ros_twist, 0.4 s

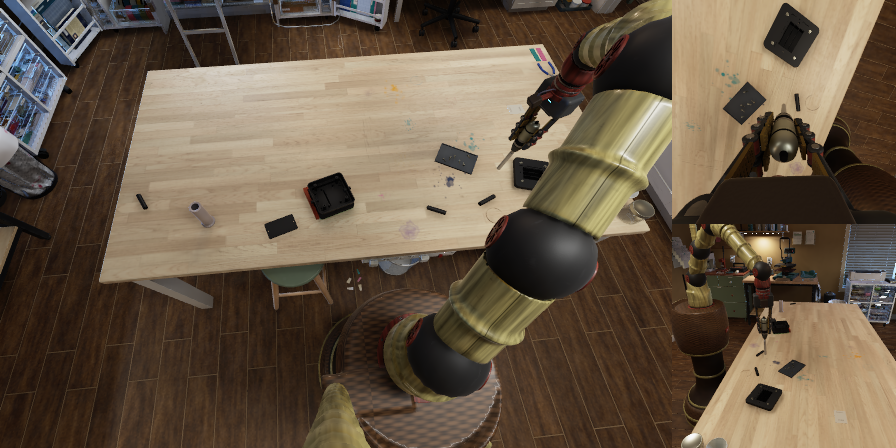R 582 -419 277, -1 0 -100, -95 -31 1, 32. Base. Camera 39 180 975, 41 -4 -91, -9 -100 0

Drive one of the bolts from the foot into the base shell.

twist: {linear: {x: 0.000, y: 0.010, z: 0.004}, angular: {x: -0.01, y: 0.00, z: 0.00}}
gripper: {position: 0.000}
cmd_vel: {linear: {x: 0.000, y: -0.037}, angular: {z: -0.001}}
